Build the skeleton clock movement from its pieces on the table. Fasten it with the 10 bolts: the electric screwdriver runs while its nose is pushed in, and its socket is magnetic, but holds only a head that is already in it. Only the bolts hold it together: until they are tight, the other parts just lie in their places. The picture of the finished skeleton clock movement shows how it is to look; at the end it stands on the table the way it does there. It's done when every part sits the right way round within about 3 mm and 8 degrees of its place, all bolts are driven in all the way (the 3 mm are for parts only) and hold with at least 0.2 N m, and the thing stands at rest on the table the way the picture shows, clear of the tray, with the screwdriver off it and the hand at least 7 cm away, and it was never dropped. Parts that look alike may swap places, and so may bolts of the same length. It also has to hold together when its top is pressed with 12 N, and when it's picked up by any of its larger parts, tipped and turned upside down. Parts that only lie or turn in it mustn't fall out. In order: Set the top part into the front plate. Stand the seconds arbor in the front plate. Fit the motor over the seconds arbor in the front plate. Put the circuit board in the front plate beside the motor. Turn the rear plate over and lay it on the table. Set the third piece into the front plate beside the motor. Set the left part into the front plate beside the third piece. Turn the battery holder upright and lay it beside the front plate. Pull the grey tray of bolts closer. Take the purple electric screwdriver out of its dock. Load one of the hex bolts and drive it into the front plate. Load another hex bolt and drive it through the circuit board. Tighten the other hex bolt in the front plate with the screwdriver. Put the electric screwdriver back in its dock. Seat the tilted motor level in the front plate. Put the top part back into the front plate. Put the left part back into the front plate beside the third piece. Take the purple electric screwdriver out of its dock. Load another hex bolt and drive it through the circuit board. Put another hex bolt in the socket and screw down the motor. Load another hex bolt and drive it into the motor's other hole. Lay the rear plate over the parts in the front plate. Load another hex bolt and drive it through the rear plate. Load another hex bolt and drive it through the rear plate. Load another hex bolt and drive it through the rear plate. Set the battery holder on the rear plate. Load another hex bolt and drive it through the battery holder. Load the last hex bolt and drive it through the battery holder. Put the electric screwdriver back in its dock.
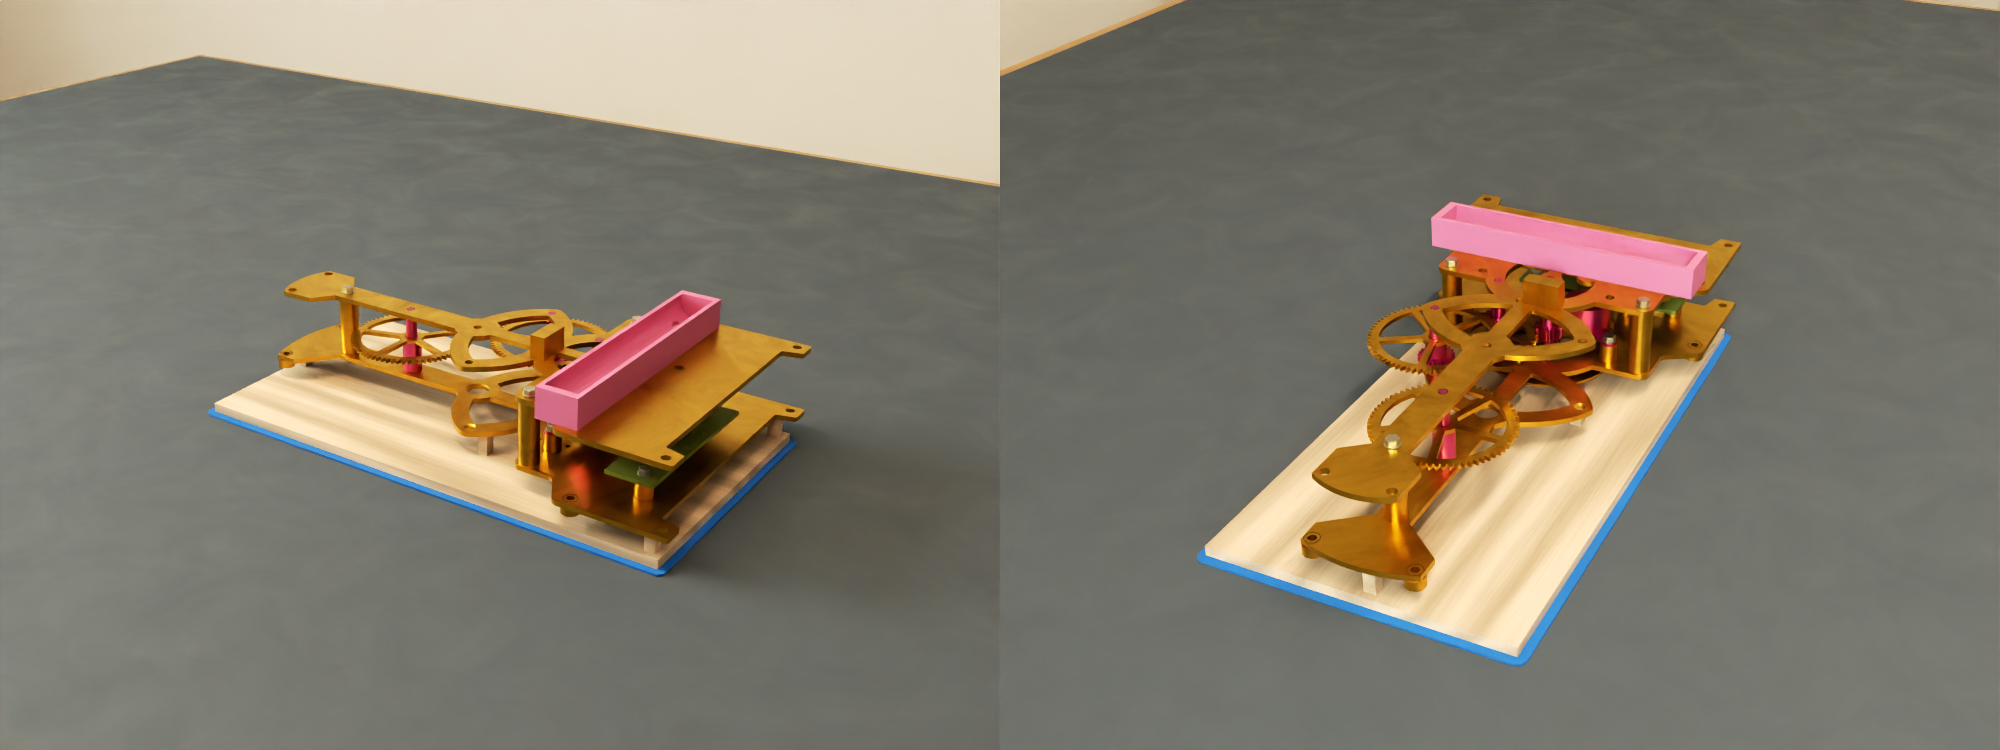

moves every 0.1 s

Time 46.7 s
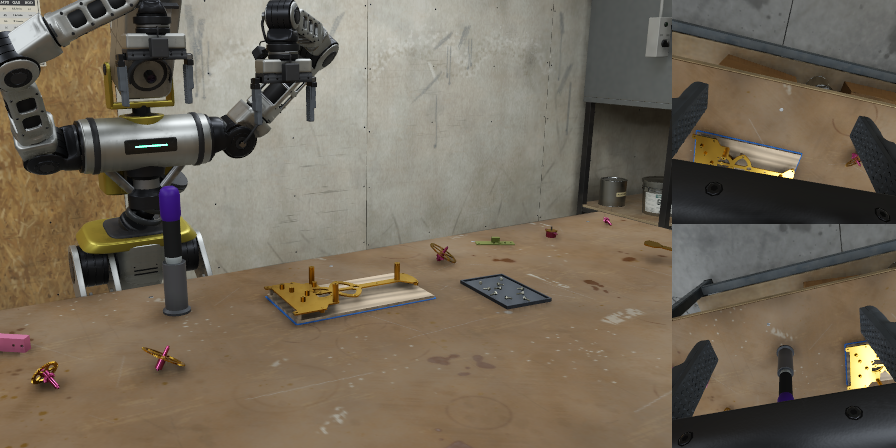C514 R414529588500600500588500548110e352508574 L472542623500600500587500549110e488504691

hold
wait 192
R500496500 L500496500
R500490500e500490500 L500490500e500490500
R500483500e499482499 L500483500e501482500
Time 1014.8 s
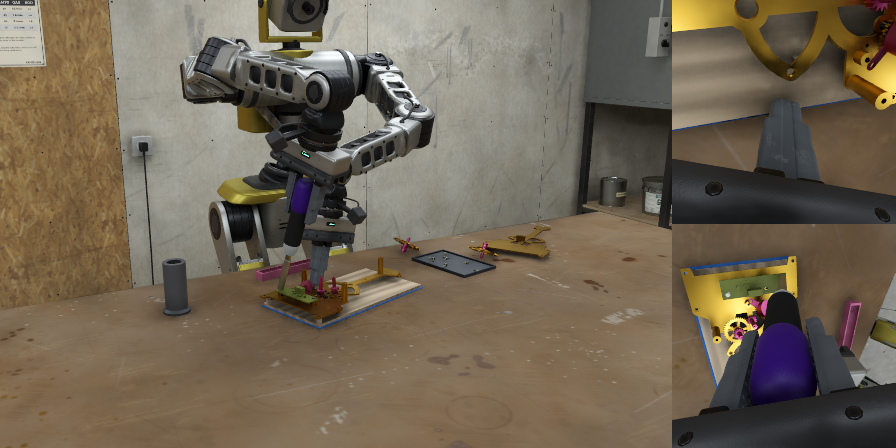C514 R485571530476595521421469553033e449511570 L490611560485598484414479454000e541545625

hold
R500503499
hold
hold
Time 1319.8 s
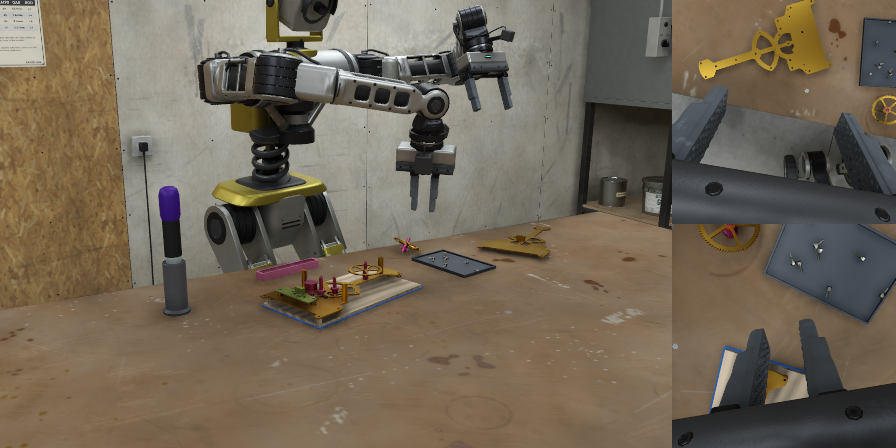C514 R543583593498599512596505473024e474516566 L590539655521591463413500451083e583518741

R497502550489524507500
R497502550490523506500
R497502546491521506500
R498502539492519505500
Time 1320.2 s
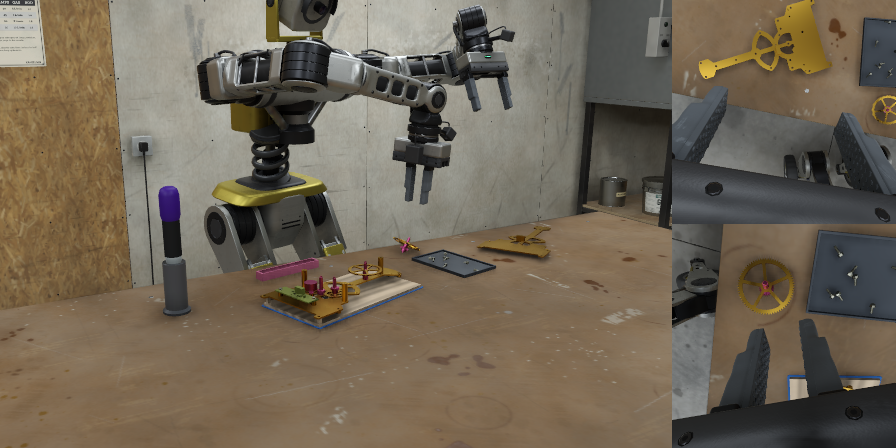C514 R542583614490600499581507442024e486511575 L590539655521591463413500451083e583518741

R498505528494514504500
R498510515497508502500
R498511506499503501500
hold
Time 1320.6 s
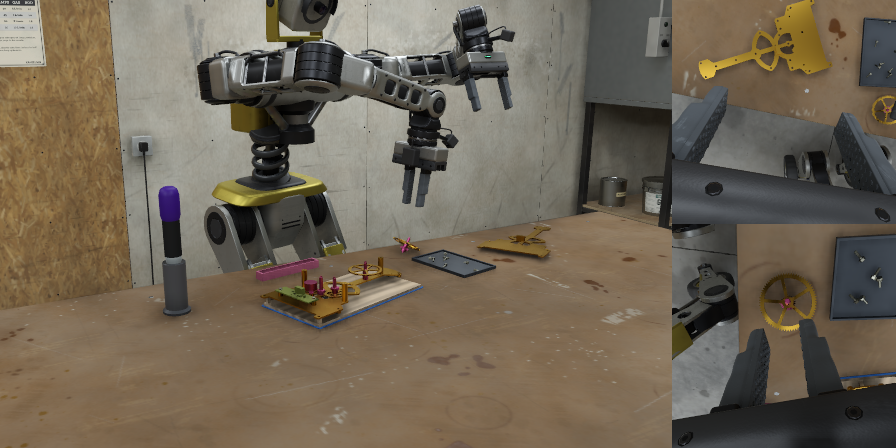C514 R541587620487599495575507434024e492512581 L590539655521591463413500451083e583518741

hold
hold
hold
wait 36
R500503500500501500493
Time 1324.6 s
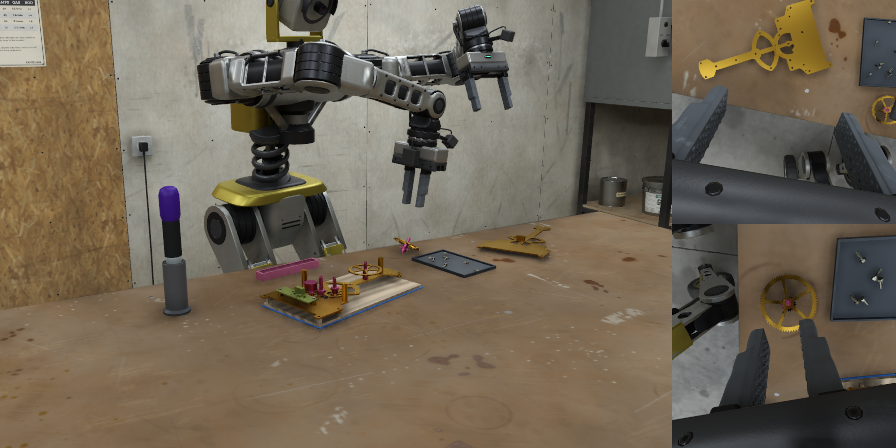C514 R541587620487599496575507434023e492512581 L590539655521591463413500451083e583518741

R499514499499503499500e501503501
R497525498498504498500
R496528497498505498500
R497526497498504499500
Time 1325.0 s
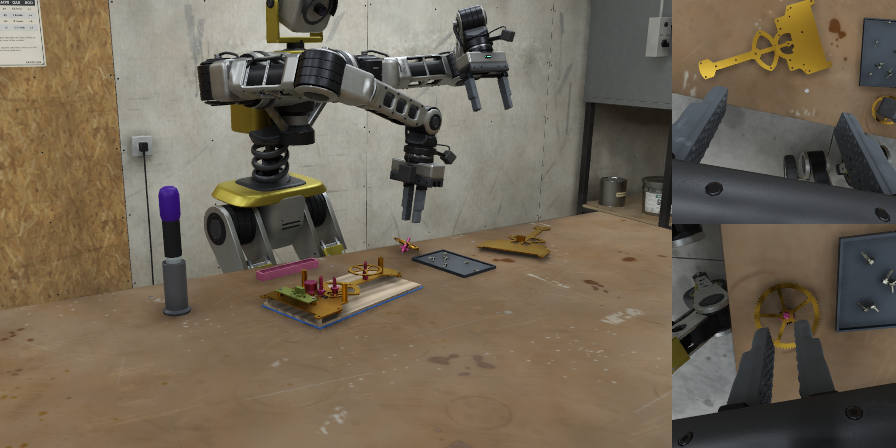C514 R540597619489599494570503429017e493515581 L590539655521591463413500451083e584519741

R498520497499503499500
R498513499500502499500
R499506499
hold
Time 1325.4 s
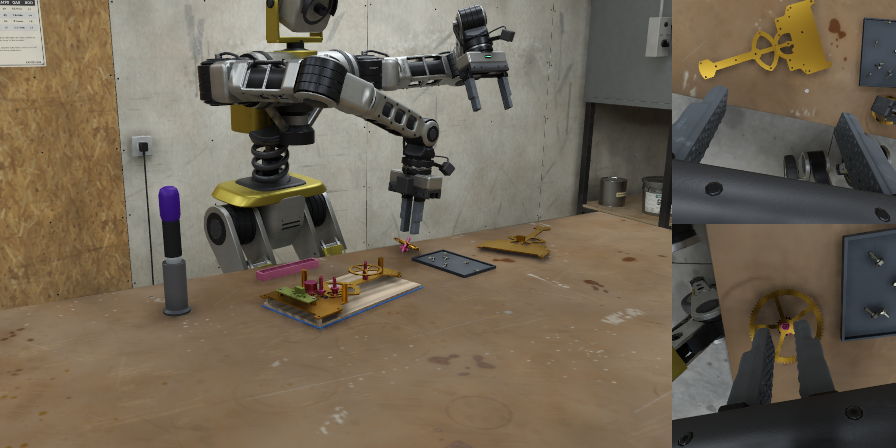C514 R539602618490599494569502428017e493519581 L590539655521591463413500451083e584519741

R500500500
hold
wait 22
R500502500
R499508499500501500500
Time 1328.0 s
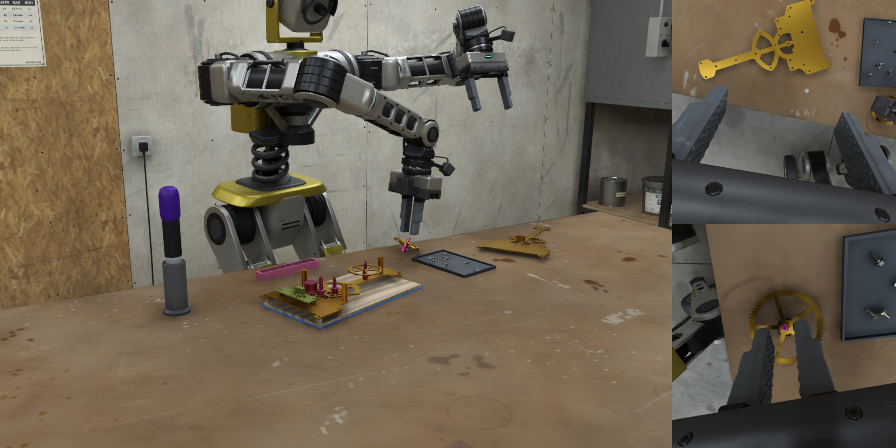C514 R539603618490599494569502428017e493519581 L590539655521591463413500451083e584519741

R499512499
R499511499
R500508499501500500500
hold
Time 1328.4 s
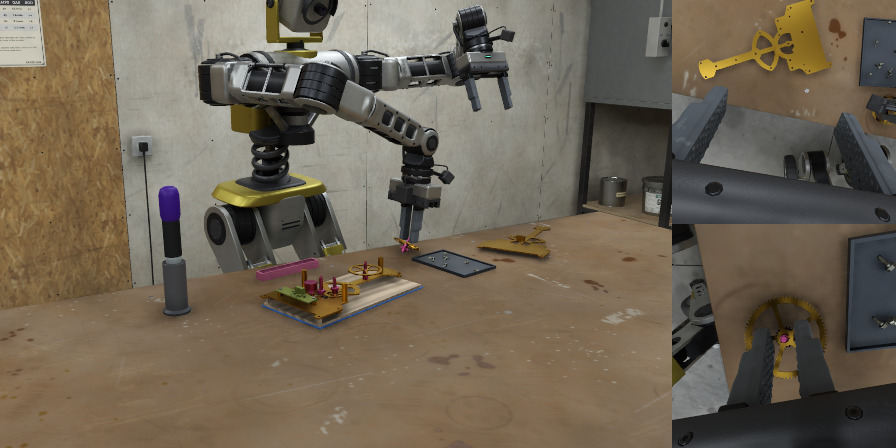C514 R539607618490599495568503427017e493522581 L590539655521591463413500451083e584519741

hold
R500500500500500500483
hold
hold
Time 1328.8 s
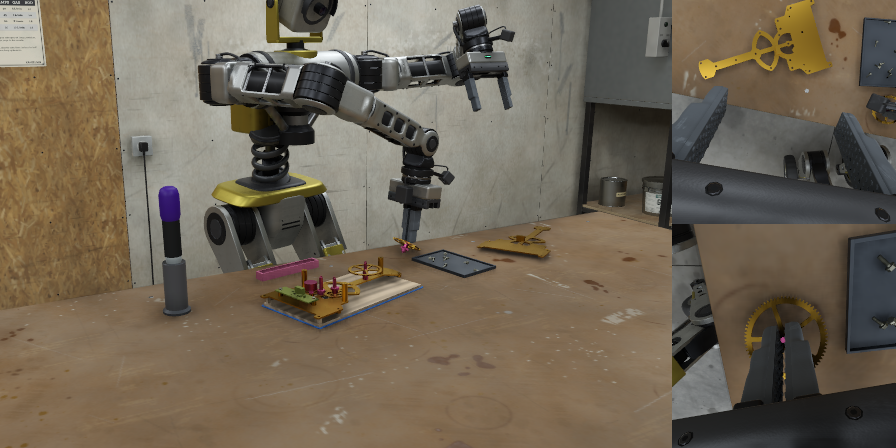C514 R539607618490599495568503427004e493522580 L590539655521591463413500451083e584519741

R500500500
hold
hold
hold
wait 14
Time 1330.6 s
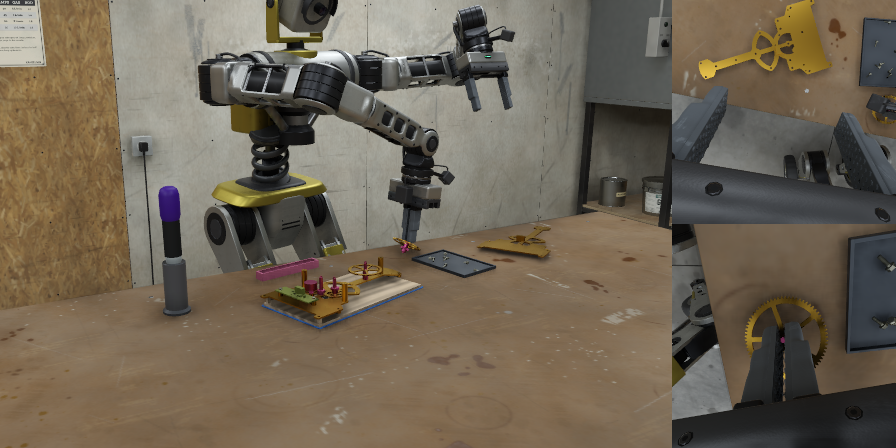C514 R539607618490599495568503427004e493522580 L590539655521591463413500451083e584519741

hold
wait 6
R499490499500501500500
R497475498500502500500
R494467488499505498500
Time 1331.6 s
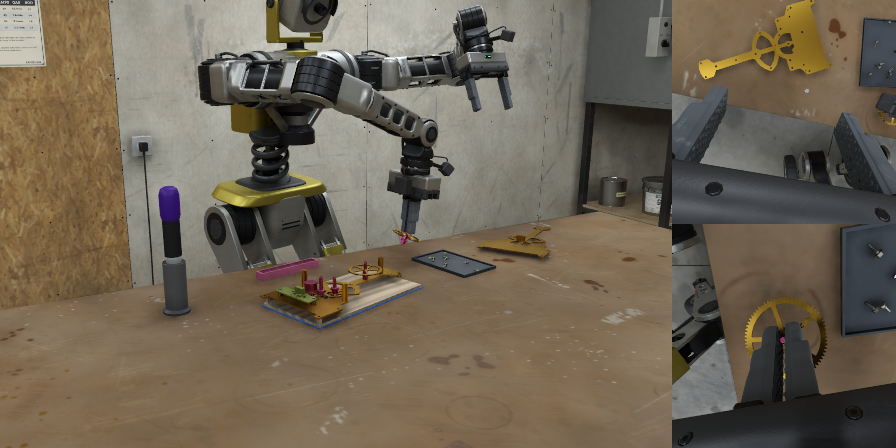C514 R538600617490599495567503426004e492519579 L590539655521591463413500451083e584519741

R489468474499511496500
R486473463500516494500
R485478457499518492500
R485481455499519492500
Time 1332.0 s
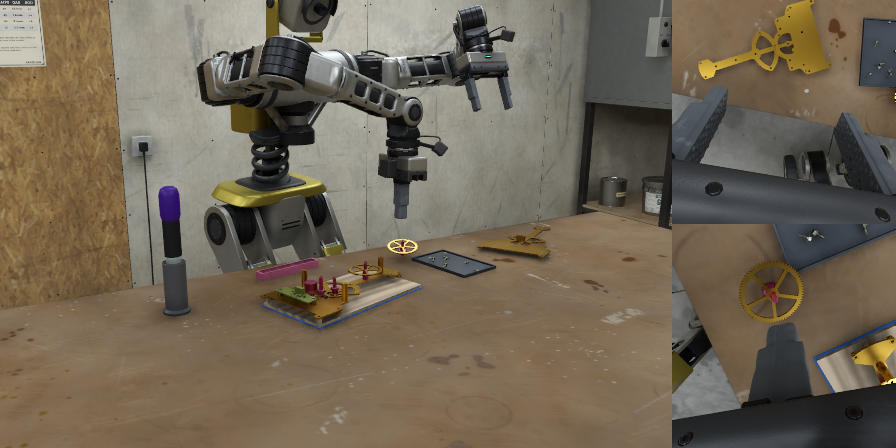C514 R532589600500600495547495412000e477510568 L590539655521591463413500451083e583519741

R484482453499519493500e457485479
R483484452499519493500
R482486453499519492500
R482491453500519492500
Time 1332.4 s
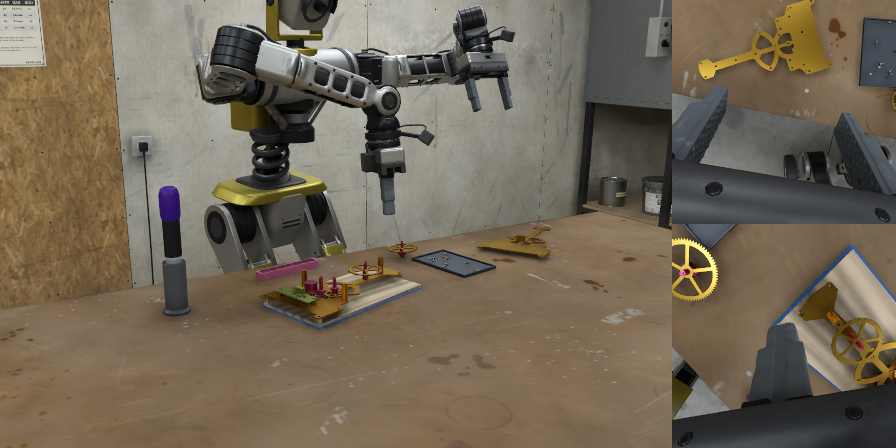C514 R525582580510599492519491402000e458505560 L590539655521591463413500451083e583518742

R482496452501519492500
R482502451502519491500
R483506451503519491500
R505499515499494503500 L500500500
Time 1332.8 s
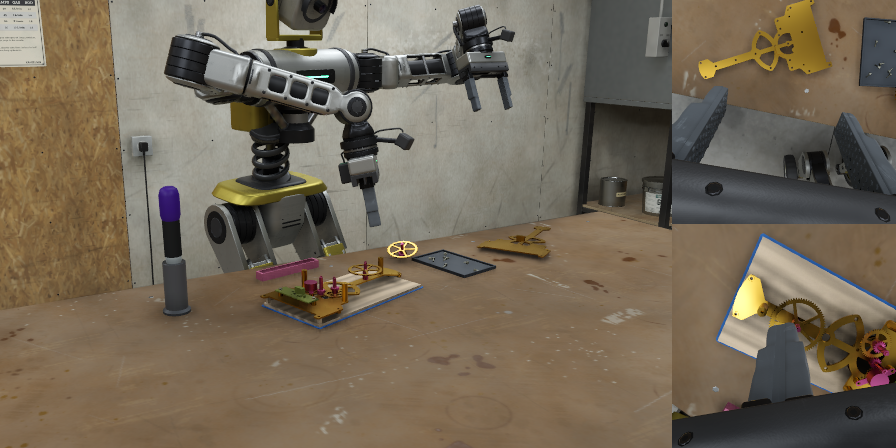C514 R518583560519598492492493401000e439509557 L590539655521591463413500451083e583518742

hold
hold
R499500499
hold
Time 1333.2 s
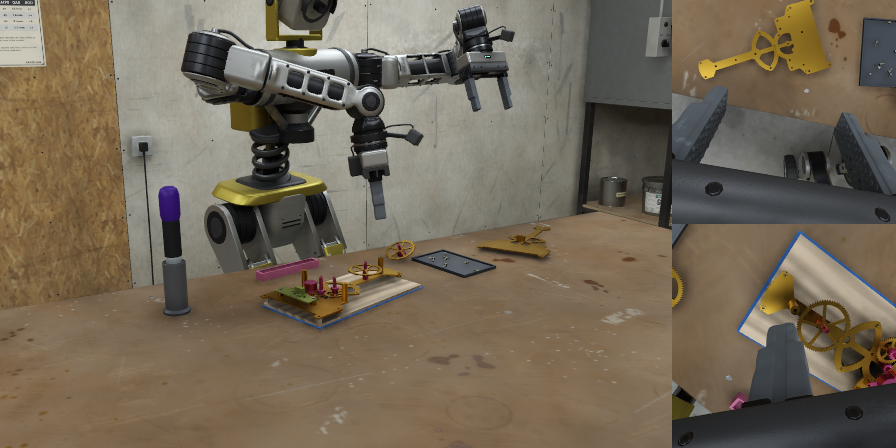C514 R521582570515599492505491401000e446507557 L590539655521591463413500451083e583518742

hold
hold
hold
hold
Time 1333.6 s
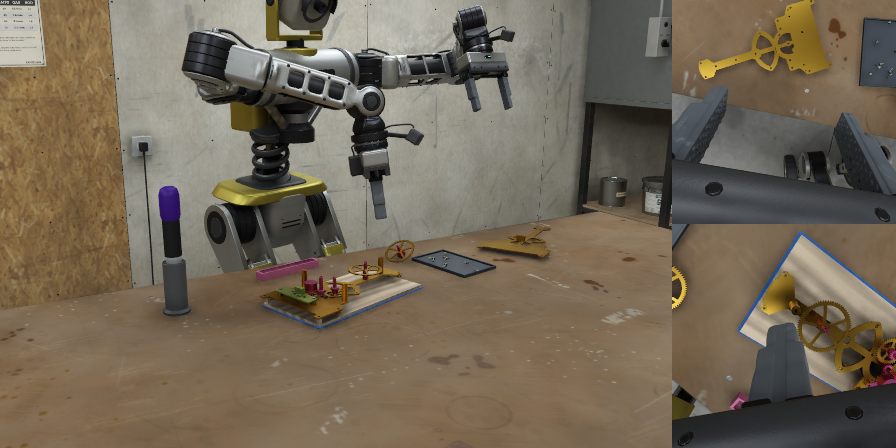C514 R521582570514599492506491401000e446507557 L590539655521591463413500451083e583518742

hold
hold
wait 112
R500501505503501498524
R498504514509504493500e485505498
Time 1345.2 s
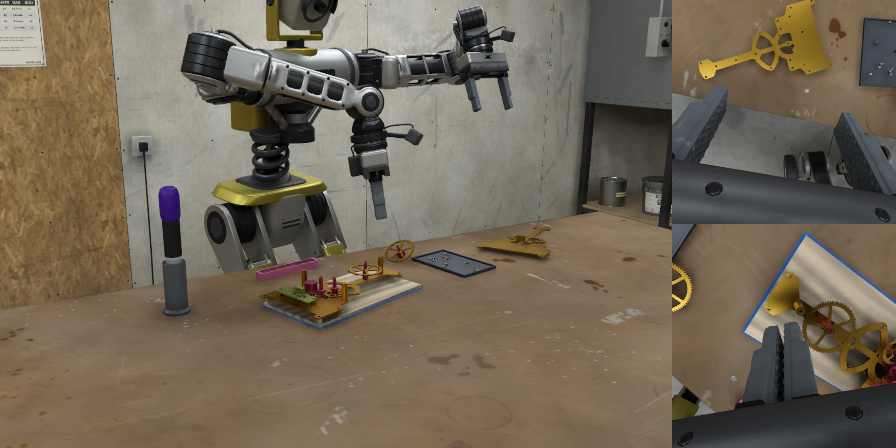C514 R521582572517598495504494400019e445508557 L590539655521591463413500451083e583518742

R497508523515506488500
R497510530519507484500
R498510533521508483500
R498510532522508483500
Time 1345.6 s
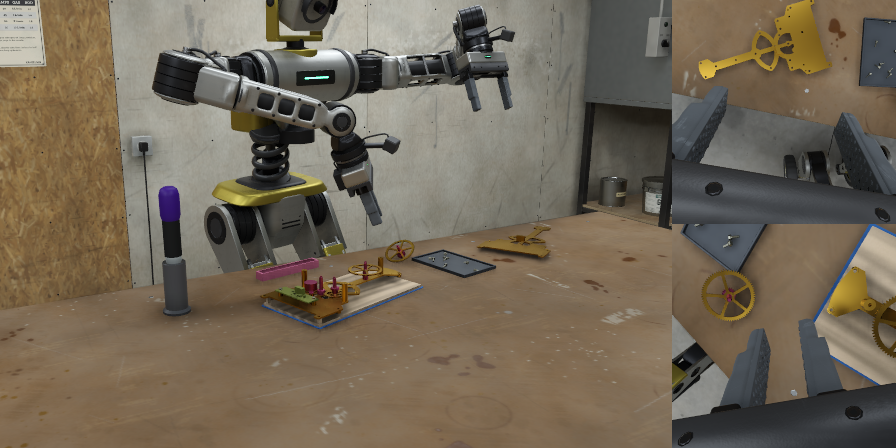C514 R520586585540590519495523403024e433515556 L590539655521591463413500451083e583518741

R497509530521508484500
R497508526518507486500
R500507521513505489500e487513503
R505510515507503494500
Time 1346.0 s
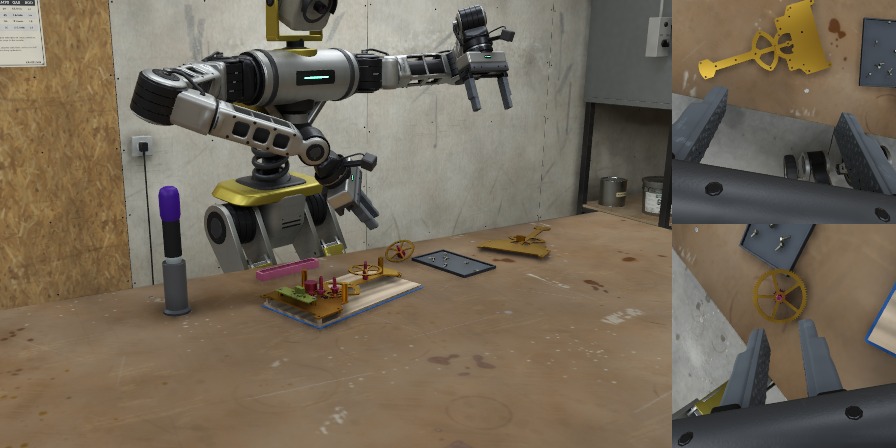C514 R519589594556575533493545411024e423523557 L590539655521591463413500451083e583518742

R506510509503501497500
R504506504
hold
hold
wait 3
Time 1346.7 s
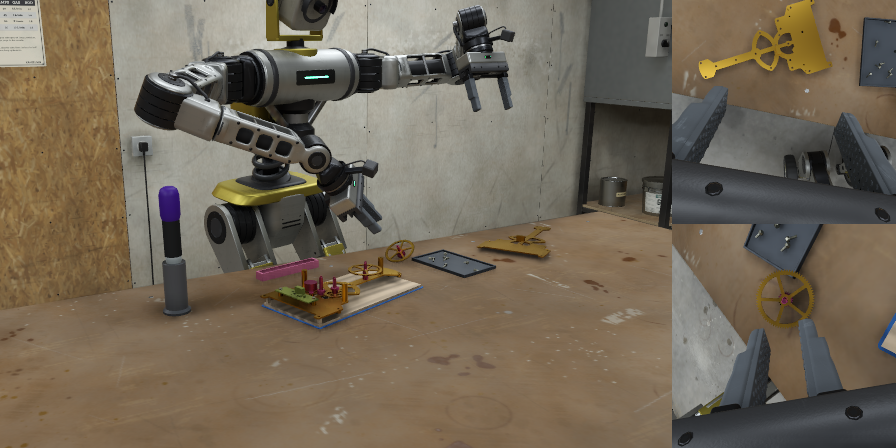C514 R521592597559573535493547412024e425525557 L590539655521591463413500451083e583518742

hold
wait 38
R503503502500500500493
R510512506500500501500
R515520509
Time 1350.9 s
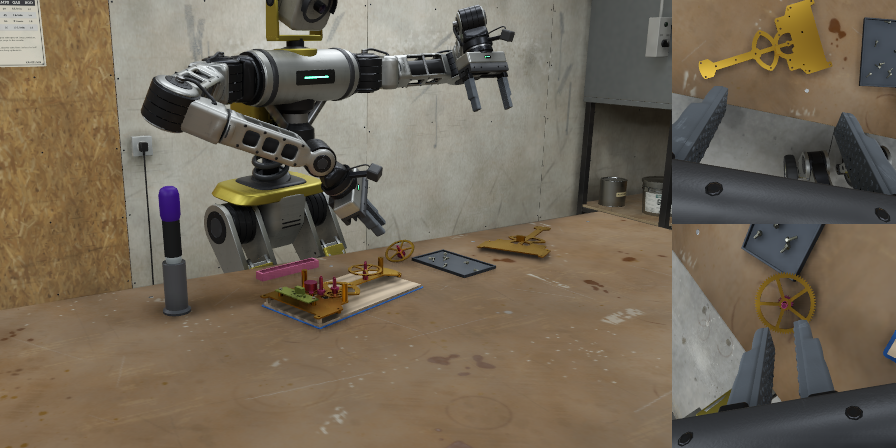C514 R523594598558573535493547412017e428526557 L590539655521591463413500451083e583518742

R516521511
R514517509
R511513506
R507509503501500501500
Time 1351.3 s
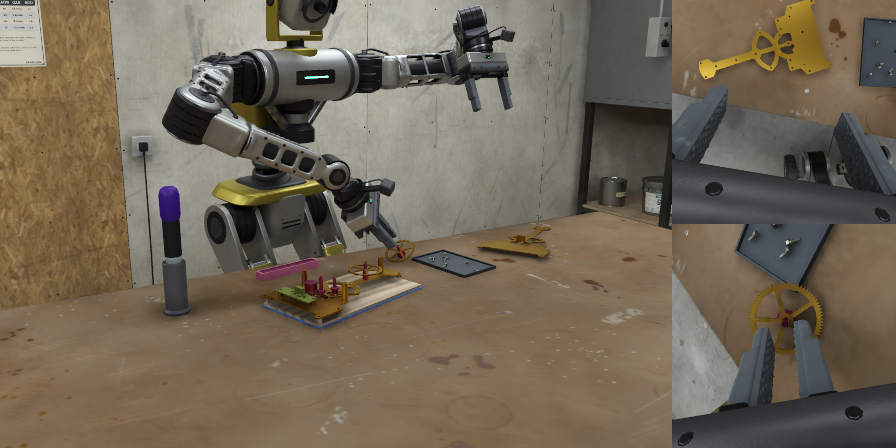C514 R529602601558574535493547412017e437532557 L590539655521591463413500451083e583518742

R503504502
R500501501500500500500
hold
hold
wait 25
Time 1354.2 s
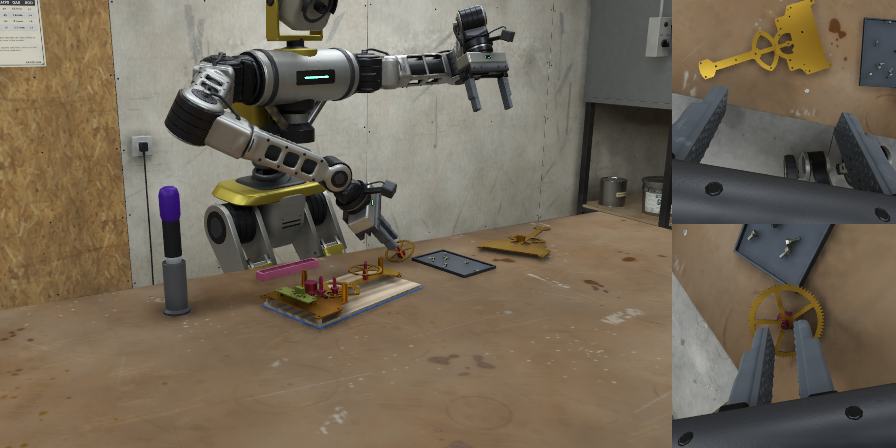C514 R530603602557574535493548412017e438532557 L590539655521591463413500451083e583518742

R503504501
R507510503
R507510504
R505507503499501500500
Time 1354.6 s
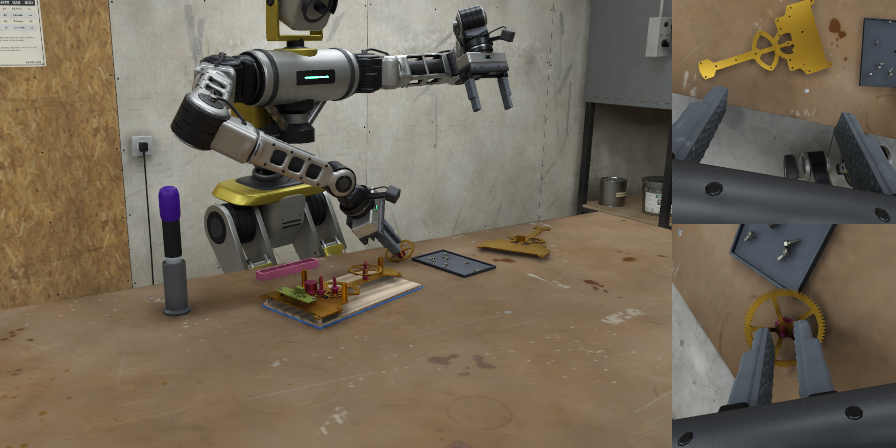C514 R532606603557574536493548413017e441534557 L590539655521591463413500451083e583518742

R503504502
hold
hold
R500500500500500500483
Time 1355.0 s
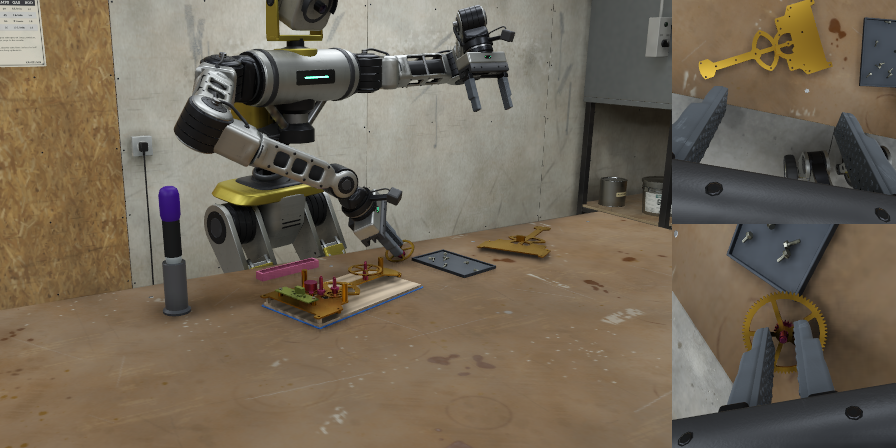C514 R533607604558574534492547412017e442535557 L590539655521591463413500451083e583518742

hold
hold
hold
hold
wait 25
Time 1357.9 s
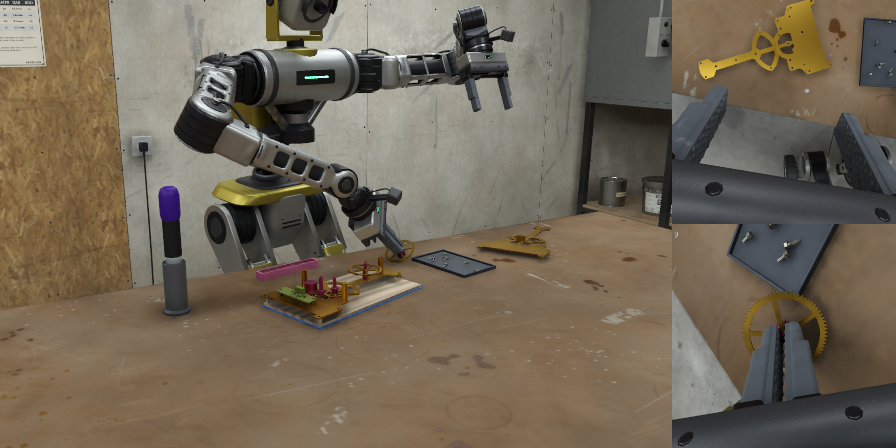C514 R533607604558574534492547412004e441535557 L590539655521591463413500451083e583518742

R499492499e500491498
R498478497500500501500
R496468489498500503500
R492465477496501505500
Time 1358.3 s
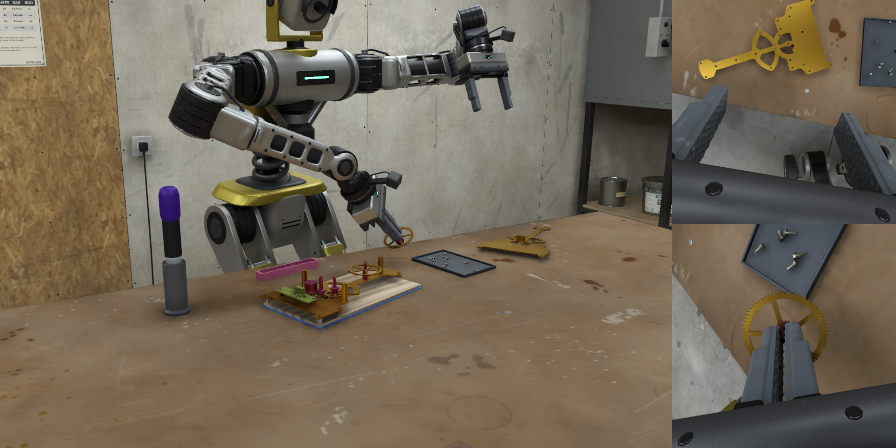C514 R532599601556576533491546412004e440529556 L590539655521591463413500451083e583518741

R487469467495501508500
R484475461493501510500
R484479458492501511500
R484481456492502512500
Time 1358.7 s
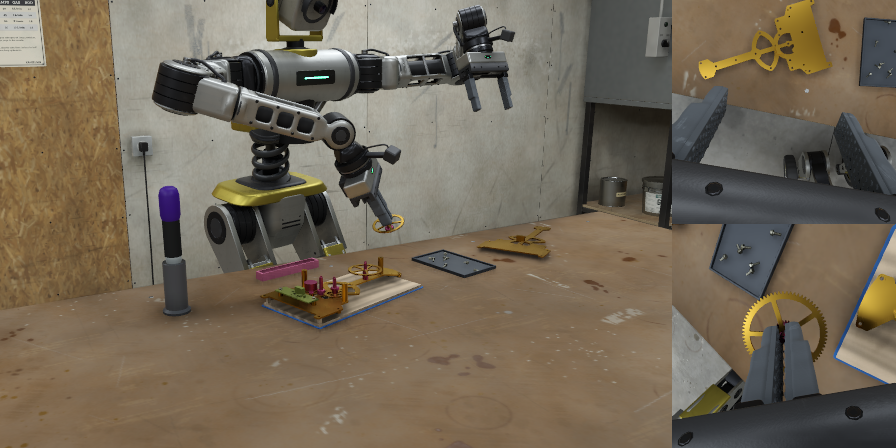C514 R525586583544587523483534407004e433519556 L590539655521591463413500451083e583518741

R484485454492502512500e495482501
R484490453492502512500
R484497452492502512500
R483504452492502512500
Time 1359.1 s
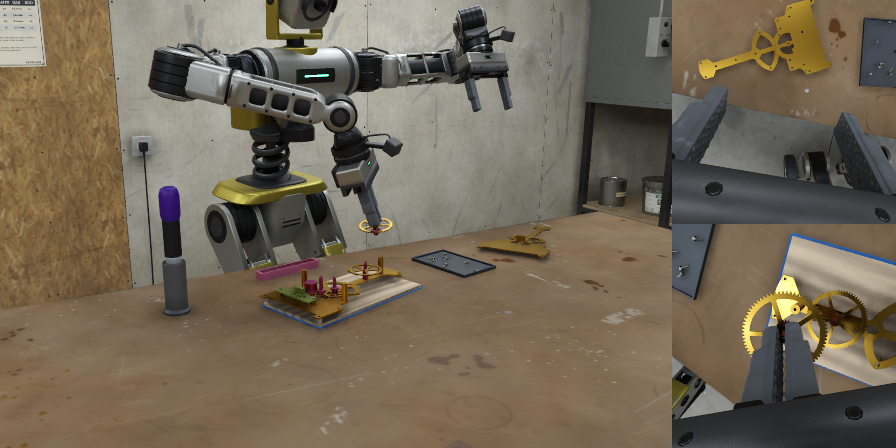C514 R518583565531594513476521405004e431514556 L590539655521591463413500451083e583517742

R483507452491501512500
R484509453492501511500
R486509458493502509500
R488509466494502508500
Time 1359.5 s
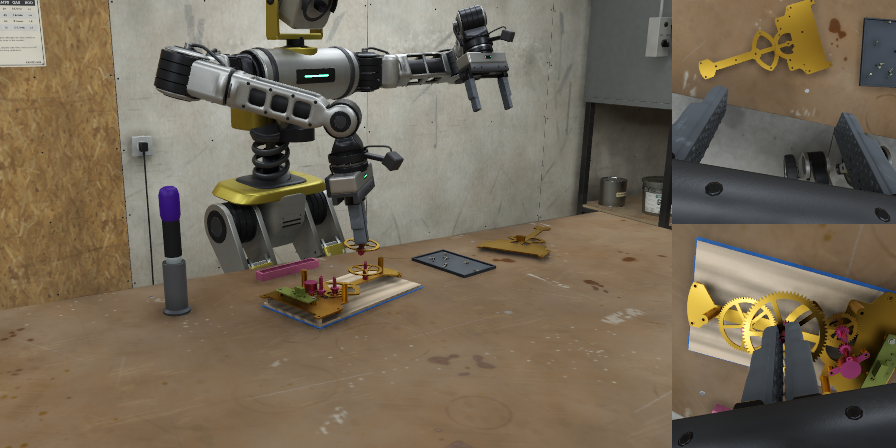C514 R511587544514599501471505404004e434513556 L590539655521591463413500451083e583517742

R492510477495501506500
R496512489
R499510496
hold
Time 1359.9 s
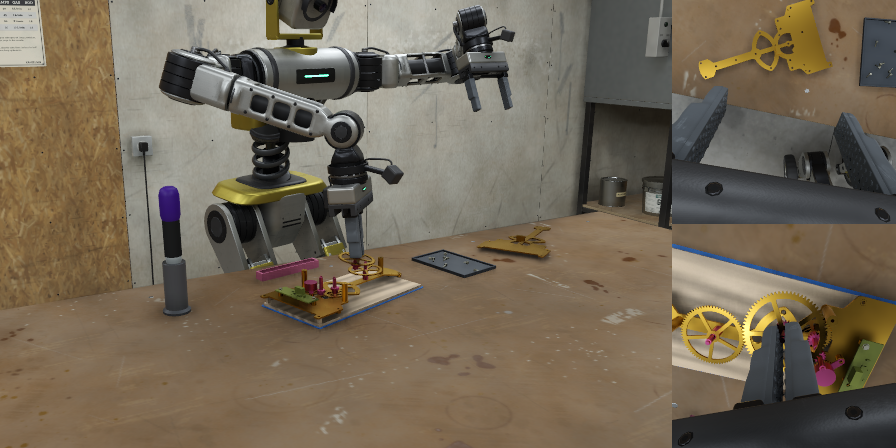C514 R509591539510599498471501404004e436515556 L590539655521591463413500451083e583517742

hold
hold
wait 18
R500501500
R500509501500500501500e504500500
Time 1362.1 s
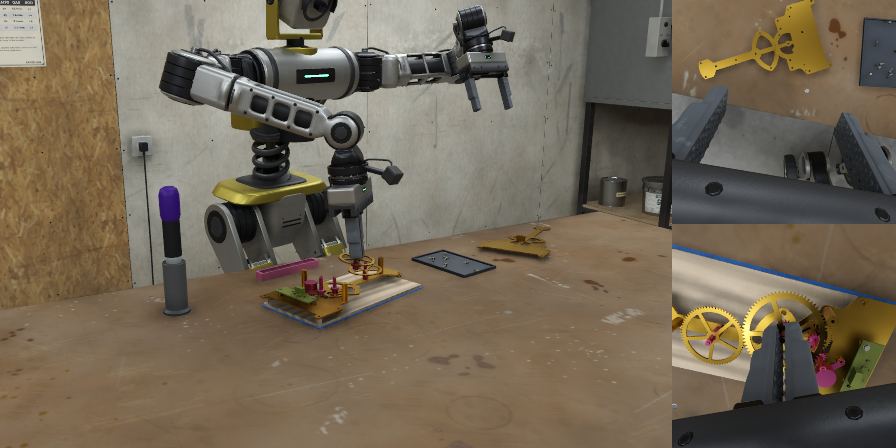C514 R509591539510599498471501404004e436515556 L590539655521591463413500451083e583517742

R500518503
R500519502
R499516500
R499512500
